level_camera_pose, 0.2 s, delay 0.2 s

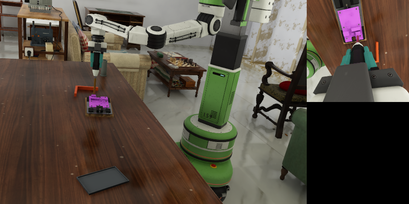R -250 433 1558, 3 98 -20, -98 -1 -21, 34. Base. Camera 629, 5 36 93, 99 -13 0
R438608639503598480402499479034 B500500500

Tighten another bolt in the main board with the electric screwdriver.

R451607634500600497402499479000
